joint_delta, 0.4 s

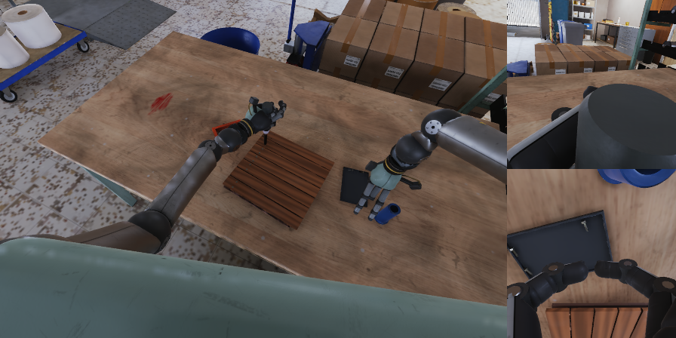R joints 62 53 -81 87 -74 -12 -42, 506 -330 74, -3 6 -100, -95 30 4, 5, tips 0 -12 129, 23 103 129, 0 10 131, -23 103 129. L joints 21 7 -20 68 -22 11 102, 737 -3 209, 77 -64 4, -64 -77 2, 0, tips 0 1 138, 23 31 53, 0 17 78, -23 34 48. Torso joints 816. Base. Camera 124 8 767, 51 7 -86, 14 -99 0

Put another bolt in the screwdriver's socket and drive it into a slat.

R485464470439522482418501t500500500i500501500m500500500r500501500 L502500500500498497501500t500492497i498459467m502472440r502454471 B500500500
